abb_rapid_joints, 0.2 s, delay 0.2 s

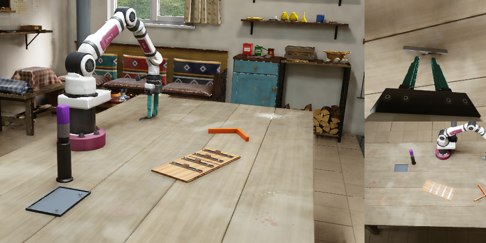R joints -77 51 85 -13 51 80, 104 458 790, 0 0 -100, 29 96 0, 32. Camera 752 -1339 1242, -26 93 -25, 96 28 4
MoveAbsJ [-77.0,51.4,84.7,-13.1,51.3,80.1], vmax, fine, tool0;
g_MoveTo 31.6;

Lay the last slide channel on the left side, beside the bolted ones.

MoveAbsJ [-77.8,52.7,84.5,-12.7,49.9,81.3], vmax, fine, tool0;
